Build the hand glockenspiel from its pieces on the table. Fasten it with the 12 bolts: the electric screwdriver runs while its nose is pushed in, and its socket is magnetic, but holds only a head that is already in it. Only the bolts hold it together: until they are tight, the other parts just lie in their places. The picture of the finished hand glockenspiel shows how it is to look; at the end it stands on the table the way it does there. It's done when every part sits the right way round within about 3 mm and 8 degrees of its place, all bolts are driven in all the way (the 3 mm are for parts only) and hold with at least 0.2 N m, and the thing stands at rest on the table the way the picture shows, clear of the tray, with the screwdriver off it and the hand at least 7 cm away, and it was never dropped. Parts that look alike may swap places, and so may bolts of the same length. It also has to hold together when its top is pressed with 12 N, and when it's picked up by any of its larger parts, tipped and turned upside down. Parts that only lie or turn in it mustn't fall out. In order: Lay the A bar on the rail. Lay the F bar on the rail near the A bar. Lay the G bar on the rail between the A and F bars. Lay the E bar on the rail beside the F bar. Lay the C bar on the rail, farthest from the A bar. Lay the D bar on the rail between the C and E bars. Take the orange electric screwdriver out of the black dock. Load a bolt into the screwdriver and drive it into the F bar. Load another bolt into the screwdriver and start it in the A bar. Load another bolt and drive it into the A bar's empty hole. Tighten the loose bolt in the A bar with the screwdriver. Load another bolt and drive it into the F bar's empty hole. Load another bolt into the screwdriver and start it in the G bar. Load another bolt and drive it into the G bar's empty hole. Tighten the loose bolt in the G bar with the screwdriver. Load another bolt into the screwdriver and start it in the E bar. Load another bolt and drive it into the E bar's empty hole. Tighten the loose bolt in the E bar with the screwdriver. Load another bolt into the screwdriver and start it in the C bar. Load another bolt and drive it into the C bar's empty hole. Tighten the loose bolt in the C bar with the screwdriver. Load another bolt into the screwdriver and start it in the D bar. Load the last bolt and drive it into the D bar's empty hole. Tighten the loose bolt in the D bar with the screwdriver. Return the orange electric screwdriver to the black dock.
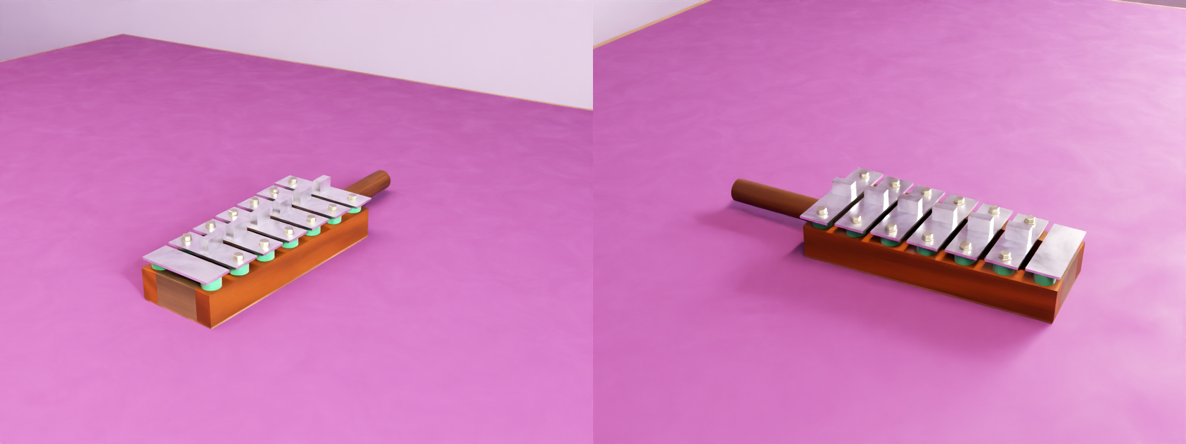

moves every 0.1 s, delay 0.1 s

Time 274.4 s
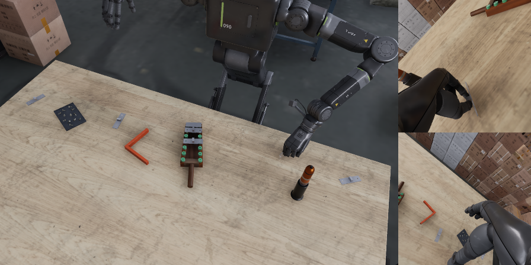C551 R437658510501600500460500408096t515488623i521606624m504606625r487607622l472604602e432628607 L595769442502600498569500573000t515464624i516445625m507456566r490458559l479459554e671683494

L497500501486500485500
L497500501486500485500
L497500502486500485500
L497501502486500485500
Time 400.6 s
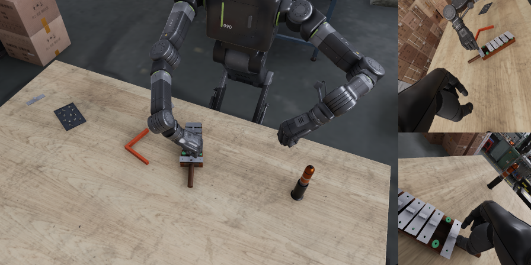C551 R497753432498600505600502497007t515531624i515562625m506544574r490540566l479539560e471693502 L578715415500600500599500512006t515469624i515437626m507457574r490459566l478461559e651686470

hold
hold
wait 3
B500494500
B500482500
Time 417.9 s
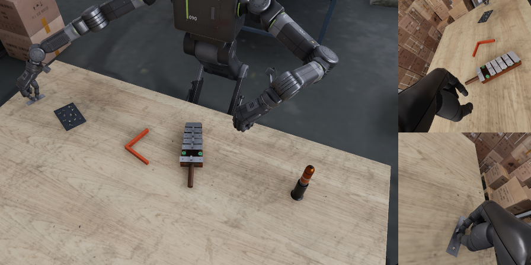C551 R306772524500600500430500428000t515536625i516556627m506544574r490540566l479539560e387697575 L542714430500600500599500512006t515469624i515437626m507457574r490459566l478461559e615687485

Rt501506498i501493497m500500497r500500497l500500497
Rt501508498i501496498l501500497
Rt501507498i501497498m500500497r500500497
Rm500500497r500500497l501501498
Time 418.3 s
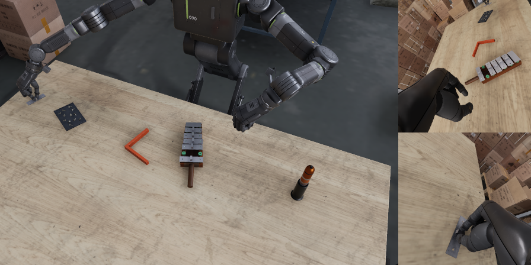C551 R306772524500600500430500428000t515534625i517553626m506544571r490540563l479539557e387697575 L542714430500600500599500512006t515469624i515437626m507457574r490459566l478461559e615687485

R501498501i500498498m500500497l500500498
R501496501i500498498m500500497r500501497l500500498
R501493501i500498498m500500497l500501498
R501491500i501498498
R501492500r500501499l500501499
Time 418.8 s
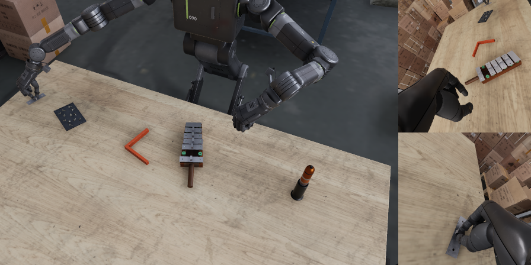C551 R306771524500600500430500428000t515534625i516553626m506544567r490541560l479540554e387697578 L542714430500600500599500512006t515469624i515437626m507457574r490459566l478461559e615687485

R500493501t501508498
hold
Rt500505498i500494498
hold
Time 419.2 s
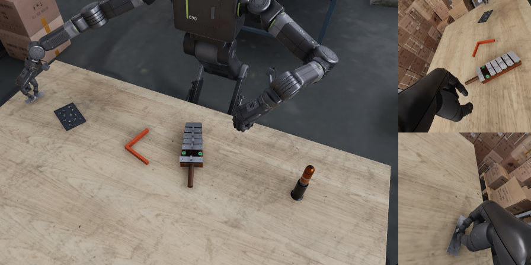C551 R306769525500600500430500428000t515537624i517556626m506544566r490542559l479541553e386696580 L542714430500600500599500512006t515469624i515437626m507457574r490459566l478461559e615687485

hold
R501498500t501505499
hold
hold
hold
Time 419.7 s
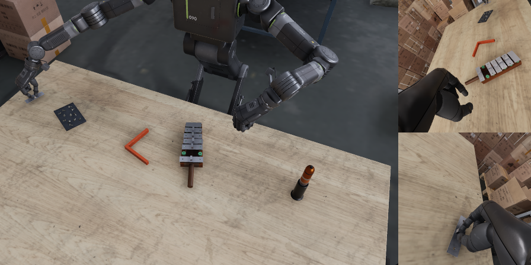C551 R306769524500600500430500428000t515536624i516555625m506544566r490542559l479541553e386696580 L542714430500600500599500512006t515469624i515437626m507457574r490459566l478461559e615687485

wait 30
Ri501495498
Rt501506498
hold
hold
hold
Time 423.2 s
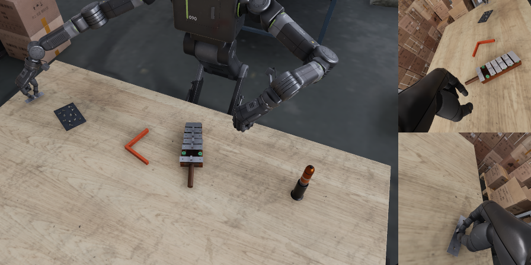C551 R306769524500600500430500428000t515537624i516556625m506544566r490542559l479541553e386696580 L542714430500600500599500512006t515469624i515437626m507457574r490459566l478461559e615687485

hold
R501497500
R501493501
R501488501
R501480501
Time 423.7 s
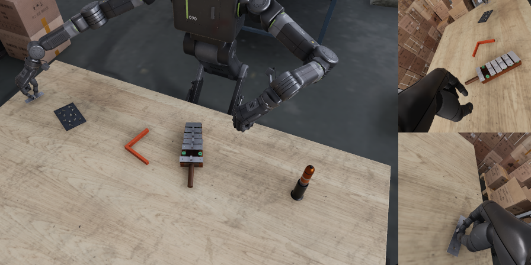C551 R306767525500600500430500428000t515537624i516556625m506544566r490542559l479541553e386696582 L542714430500600500599500512006t515469624i515437626m507457574r490459566l478461559e615687485

R502474501
R501471502
R501474501
R501479500e496488506
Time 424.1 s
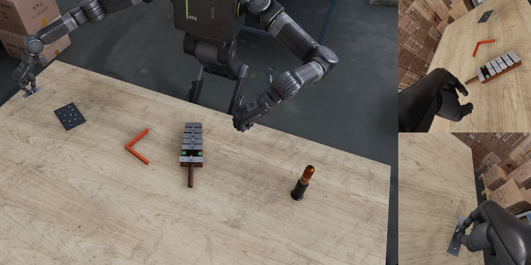C551 R306758525500600500430500428000t515537624i516556625m506544566r490542559l479541553e383691588 L542714430500600500599500512006t515469624i515437626m507457574r490459566l478461559e615687485

R501486500
R500492500
hold
hold
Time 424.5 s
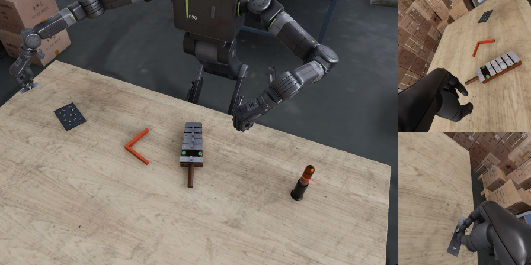C551 R306753525500600500430500428000t515537624i516556625m506544566r490542559l479541553e383689589 L542714430500600500599500512006t515469624i515437626m507457574r490459566l478461559e615686485

hold
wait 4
B500502500
B500510500
B500523500
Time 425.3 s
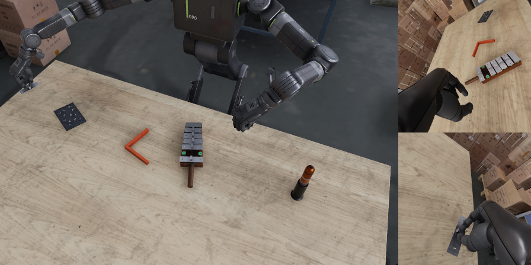C551 R307754524501600500430500428000t515537624i516556625m506544566r490542559l479541553e385689588 L542714430500600500599500512006t515469624i515437626m507457574r490459566l478461559e617686485

B500536500
R506494499 B500547500
B500554500
B499558500
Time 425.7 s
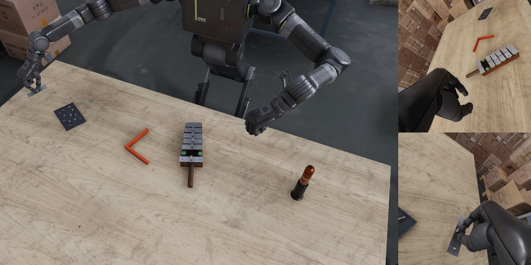C551 R323753517500600500430500428000t515537624i516556625m506544566r490542559l479541553e402688581 L559714423500600500599500512006t515469624i515437626m507457574r490459566l478461559e635686477

B499558499
B500555499
B500547500
B500536500
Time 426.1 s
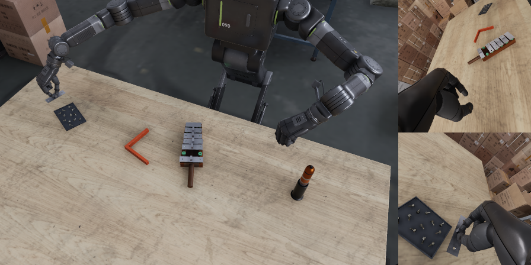C551 R346753508500600500430500428000t515537624i516556625m506544566r490542559l479541553e424689572 L582714413500600500599500512006t515469624i515437626m507457574r490459566l478461559e656686467

B500525500
R497502502500500499500 B500512500
hold
hold
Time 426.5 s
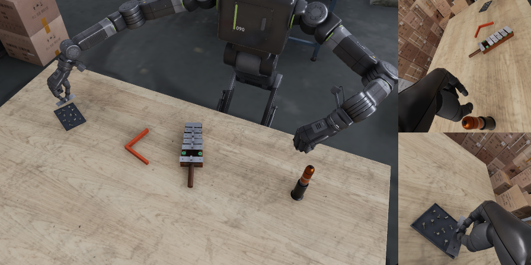C551 R355753504500600500430500428000t515537624i516556625m506544566r490542559l479541553e431689568 L590715409499600500599500512006t515469624i515437626m507457574r490459566l478461559e662686464

hold
hold
R503496500
hold
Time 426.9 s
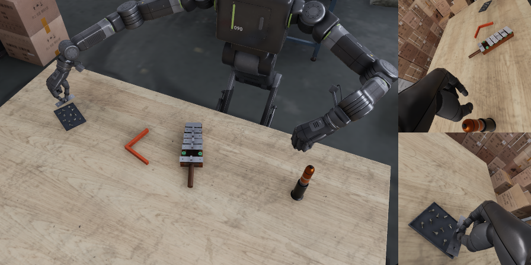C551 R353754505501600500430501428000t515537624i516556625m506544566r490542559l479541553e430689568 L589714410500600500599500512006t515469624i515437626m507457574r490459566l478461559e662686465

hold
hold
hold
hold
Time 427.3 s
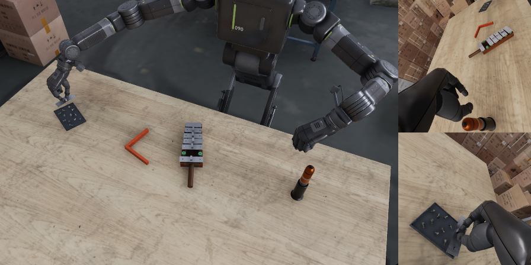C551 R354753504501600500430501428000t515537624i516556625m506544566r490542559l479541553e430689569 L589714409500600500599500512006t515469624i515437626m507457574r490459566l478461559e662686465

hold
hold
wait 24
Ri501495499
hold
